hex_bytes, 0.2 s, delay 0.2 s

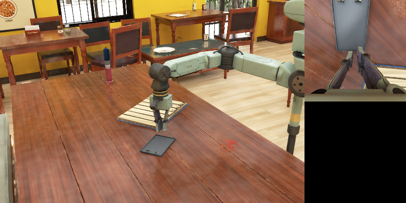R 11 641 1222, 0 100 -4, -90 2 44, 11. Base. Camera 690, -2 39 92, 100 5 0

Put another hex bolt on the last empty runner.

8BC76980A7D282DB1CE83800800800
